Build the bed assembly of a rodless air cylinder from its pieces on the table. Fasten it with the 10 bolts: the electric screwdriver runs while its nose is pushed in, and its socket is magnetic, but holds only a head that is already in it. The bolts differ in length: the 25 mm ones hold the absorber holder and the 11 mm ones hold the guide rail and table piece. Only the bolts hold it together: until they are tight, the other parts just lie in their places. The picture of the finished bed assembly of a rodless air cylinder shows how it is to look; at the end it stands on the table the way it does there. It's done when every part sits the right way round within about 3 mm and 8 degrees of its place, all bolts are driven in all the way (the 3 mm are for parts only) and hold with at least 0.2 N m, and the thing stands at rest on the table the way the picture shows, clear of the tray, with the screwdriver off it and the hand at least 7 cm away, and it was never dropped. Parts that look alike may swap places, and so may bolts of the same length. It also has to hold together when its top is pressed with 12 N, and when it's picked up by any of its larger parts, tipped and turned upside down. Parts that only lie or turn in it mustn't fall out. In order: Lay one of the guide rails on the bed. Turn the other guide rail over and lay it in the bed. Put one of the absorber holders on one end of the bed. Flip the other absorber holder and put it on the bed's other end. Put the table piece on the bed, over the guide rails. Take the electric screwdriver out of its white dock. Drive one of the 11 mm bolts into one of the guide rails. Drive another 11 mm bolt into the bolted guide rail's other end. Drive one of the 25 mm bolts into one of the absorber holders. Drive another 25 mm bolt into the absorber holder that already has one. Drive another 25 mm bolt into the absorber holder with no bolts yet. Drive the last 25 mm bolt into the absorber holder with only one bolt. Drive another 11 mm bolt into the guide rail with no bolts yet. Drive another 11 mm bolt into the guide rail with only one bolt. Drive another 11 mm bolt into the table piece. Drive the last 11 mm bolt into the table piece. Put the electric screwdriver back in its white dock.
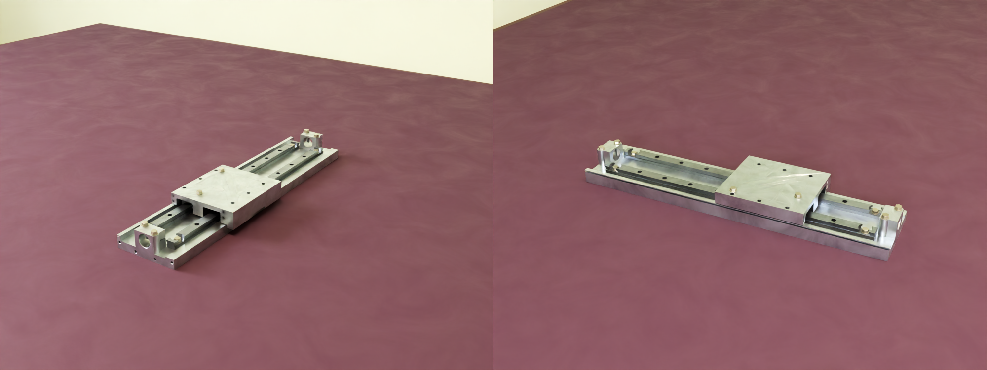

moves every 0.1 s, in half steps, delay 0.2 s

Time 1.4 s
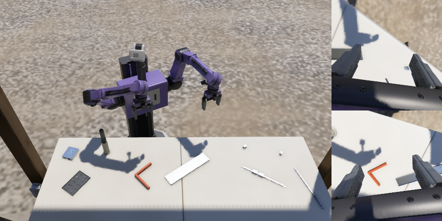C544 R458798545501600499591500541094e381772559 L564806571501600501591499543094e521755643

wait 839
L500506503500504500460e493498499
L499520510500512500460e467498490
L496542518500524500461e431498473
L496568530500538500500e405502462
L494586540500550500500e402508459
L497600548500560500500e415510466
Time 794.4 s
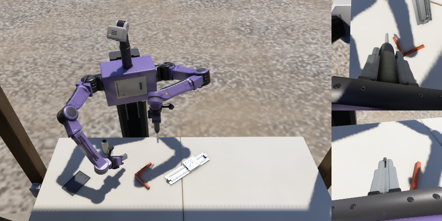C544 R434848510550548572586467462002e363769515 L475797520501600499506499400029e541744568

R592476546559514517500 L414508496
R574480537547510513500 L431510499
R547488521530506507500 L453506499
R525492511516504504500
L492500500
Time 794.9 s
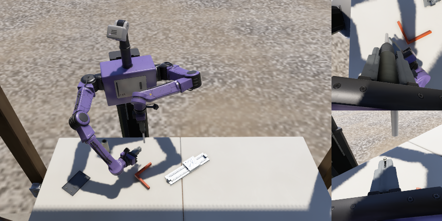C544 R454843520554521581583498445002e375778515 L456798520501600499506499400029e529742559

R503498503
hold
hold
hold
hold
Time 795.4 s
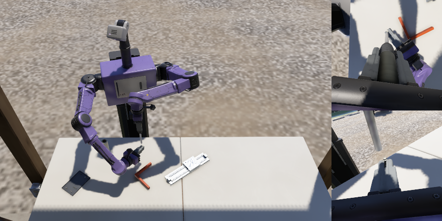C544 R456842521555518581583501444002e375778515 L454799520500600499506499400029e529742559

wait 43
L500500500
L503504500
L506510500500502500500
L508514500
R500500500 L508518500500504500500
L506516500
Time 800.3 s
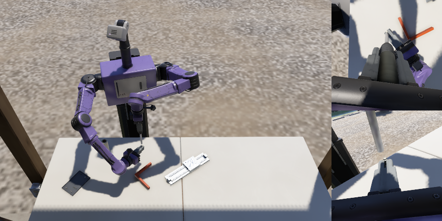C544 R456842521555518581583501444002e375778515 L455800520500600499505499400029e529743559

L501514501
L500510503
L500506503
L500504503
L500502500
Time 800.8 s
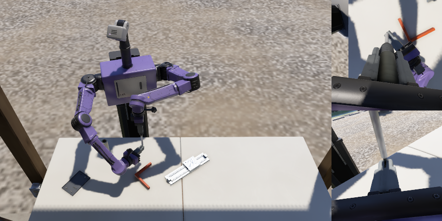C544 R456842521555518581583501444002e375778515 L456803520501600499504499400029e530744559

L500502500
L500502500500502500500
L499502501500504500500
L499502501500508500500e501512496
L499500501500510500500
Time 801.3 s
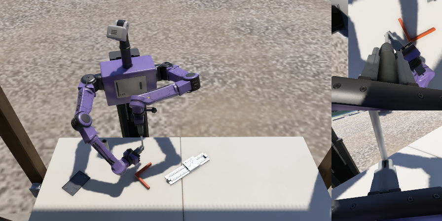C544 R456842521555518581583501444002e375778515 L456804520500600499503499400029e530745558

L500498500500512500500
hold
hold
hold
hold
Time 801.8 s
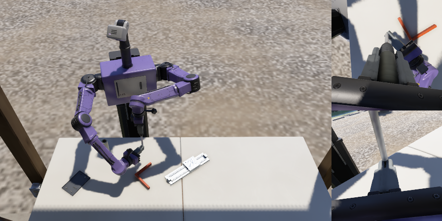C544 R456842521555518581583501444002e375778515 L456804520500600499497499400029e530746558

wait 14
R500500500500500500514
R500500500500500500507
hold
hold
hold
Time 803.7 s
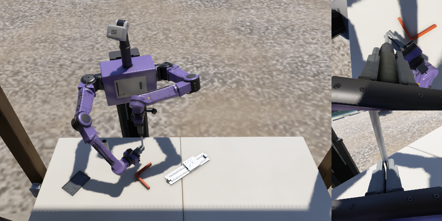C544 R456842520555518581583501444008e375778515 L456804520500600499497499400029e530746558

R491498492
R482496476
R460496458499500510500 L508496491
R441500446497502523500 L518492479
R418508444493506541500 L541496453
R404516446492510557500 L565504429e518524504
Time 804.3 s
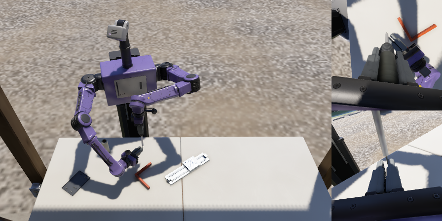C544 R451842515555521581582504443008e374778515 L457804519500600499497499400029e531746558

R395522449489516568500 L586514411
R391524451487520572500e460426503 L596520401
R390522449485522572500 L602524395
R387520449483526571500 L602526392
R385518448482528569500 L599526392
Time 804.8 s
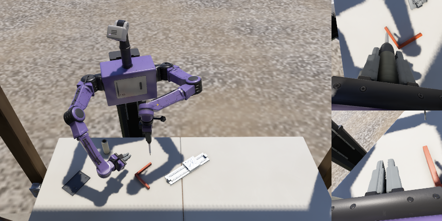C544 R431846505548549573567533434008e366764515 L472806502500600500497500400029e534753559

R385518448482532569500 L596530395e486538480
R385520448480536565500e490432513 L589540405
R385518448479538564500 L578554419
R385520448476540561500 L558562439
R387518446475542559500 L541558456
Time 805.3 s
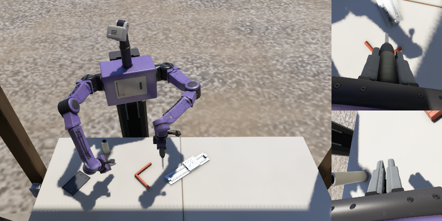C544 R408850494533576556530547417008e363750518 L491814482500600500497500400029e531760555

R385516445470544558500 L523540475
R387516444468546555500
R385514442466548551500e523460514
R385514442463550548500
R383516442463550545500
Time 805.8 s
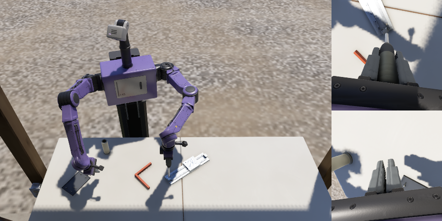C544 R386854483513594532486534407008e366740521 L496822476500600499497499400029e529765553

R383520442462548541500
R390530444468540533500 L500498500
R397544448476528521500
R415550458486516511500
R432548469
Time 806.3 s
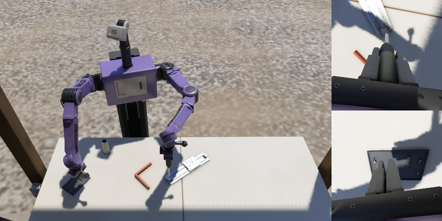C544 R363859471494599508452505413008e371739520 L496822476500600499497499400029e529765553

R458534480
R477518492499500501500
hold
hold
R501500501
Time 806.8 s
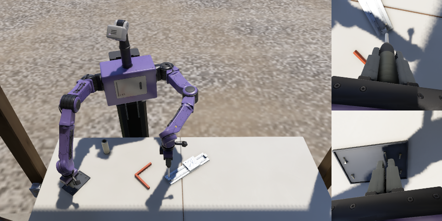C544 R354866467492600506449501414008e367747518 L496822476500600499497499400029e529765553

hold
hold
hold
hold
hold
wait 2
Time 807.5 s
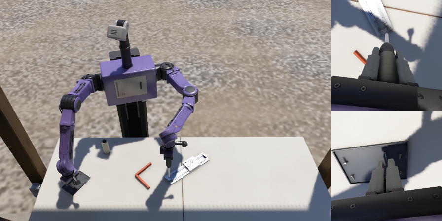C544 R354866467492600506449501414008e367747518 L496822476500600499497499400029e529765553

hold
hold
hold
hold
hold
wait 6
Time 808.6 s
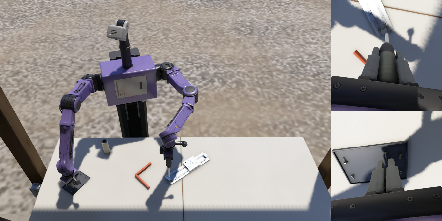C544 R354866467492600506449501414008e367747518 L496822476500600499497499400029e529765553

hold
hold
hold
hold
hold
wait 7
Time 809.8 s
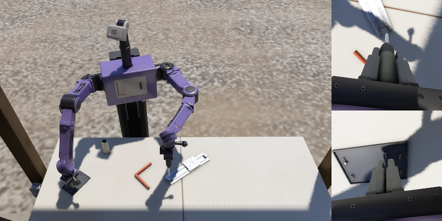C544 R354866467492600506449501414008e367747518 L496822476500600499497499400029e529765553

hold
hold
hold
hold
hold
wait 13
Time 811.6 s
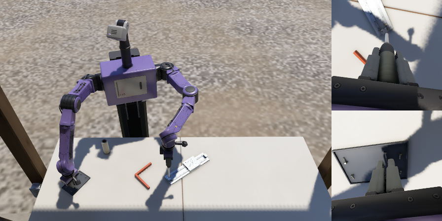C544 R354866467492600506449501414008e367747518 L496822476500600499497499400029e529765553

hold
hold
hold
hold
hold
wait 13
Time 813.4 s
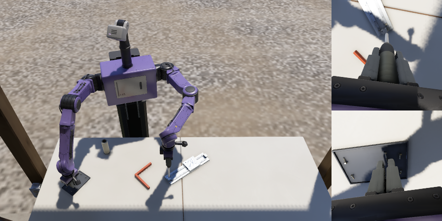C544 R354866467492600506449501414008e367747518 L496822476500600499497499400029e529765553

hold
hold
hold
hold
hold
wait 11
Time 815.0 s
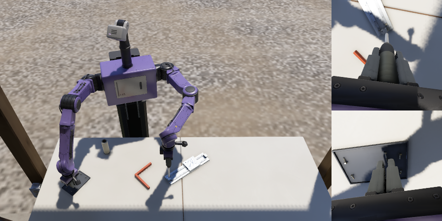C544 R354866467492600506449501414008e367747518 L496822476500600499497499400029e529765553

hold
hold
hold
hold
hold
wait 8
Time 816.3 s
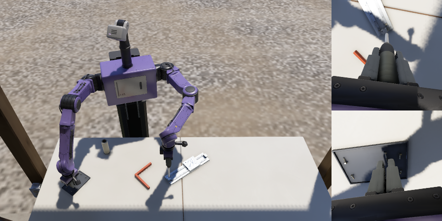C544 R354866467492600506449501414008e367747518 L496822476500600499497499400029e529765553

hold
hold
hold
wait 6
L500502500
L501506499
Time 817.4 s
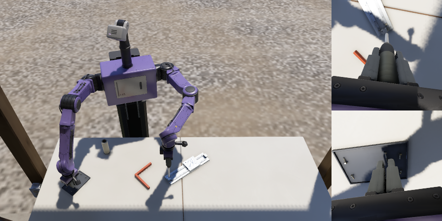C544 R354866467492600506449501414008e367747518 L496822476500600499497499400029e529765553

L501512499
L501514499
L500512500
L500508500
L499506501
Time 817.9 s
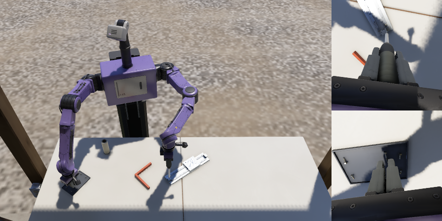C544 R354866467492600506449501414008e367747518 L497824475500600499497499400029e528766553

L499504501
L499504501
L501504501
hold
hold
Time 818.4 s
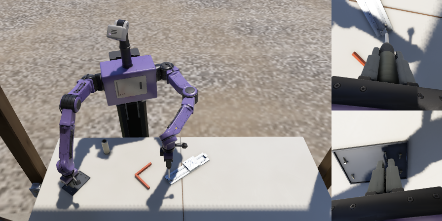C544 R354866467492600505449501414008e367747518 L496825476500600499497499400029e528766553

L500504500
hold
hold
hold
hold
hold
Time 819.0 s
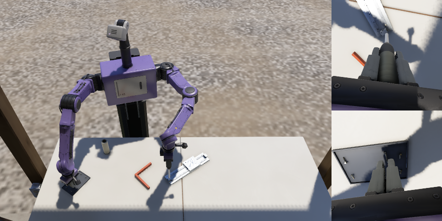C544 R354866467492600505449501414008e367747518 L496825476500600499497499400029e528766553

hold
L501502501
hold
L503500503
hold
L501502501
hold
L500502500
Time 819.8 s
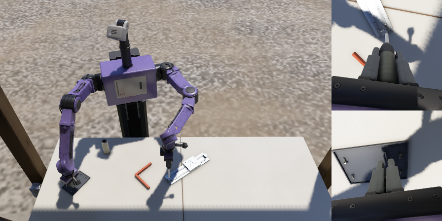C544 R354866467492600506449501414008e367747518 L497825476500600498497498400029e529766553

hold
hold
L500502500
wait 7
L500500500
L500496500
hold
hold
hold
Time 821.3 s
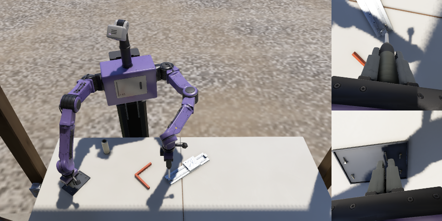C544 R354866467492600506449501414008e367747518 L497825476500600499497499400029e529766553

L499498501
hold
L501502501
L501502501
L501502501
hold
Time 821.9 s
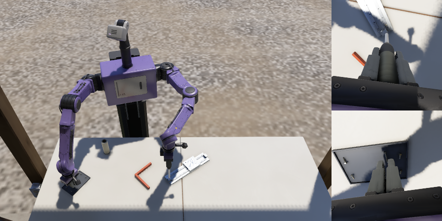C544 R354866467492600506449501414008e367747518 L497825476500600499497499400029e529766553

hold
hold
hold
hold
hold
hold
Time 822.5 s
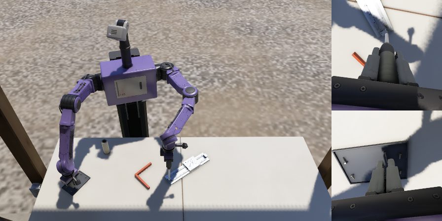C544 R354866467492600506449501414008e367747518 L497826476500600499497499400029e529766553

hold
L500500500
L500504500
L500510500e500512500
L499512501
L499510501
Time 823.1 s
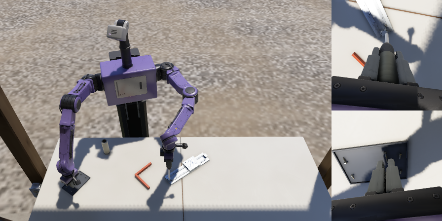C544 R354866467492600506449501414008e367747518 L497826476500600499497499400029e529767553

L499506501
L500506500
L500506500
L500506500
L500506500
